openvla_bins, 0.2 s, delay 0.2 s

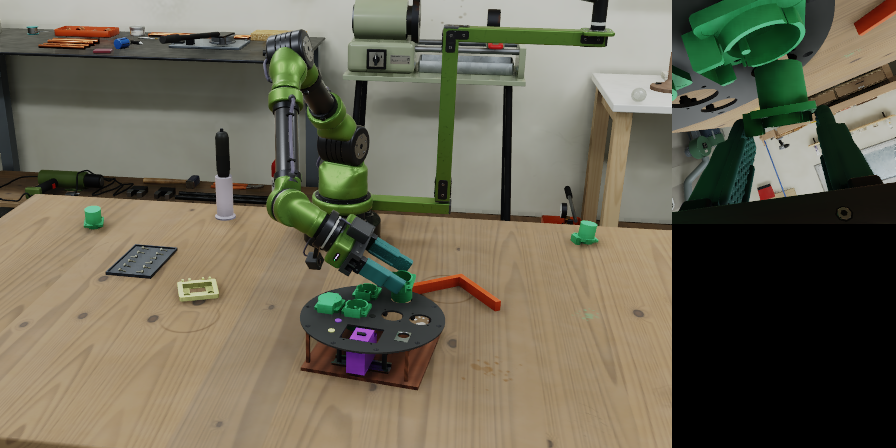R 107 84 1422, 85 52 4, 29 -53 80, 48. Camera 1466, 1 -93 -36

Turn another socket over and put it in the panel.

129 129 128 121 128 130 104
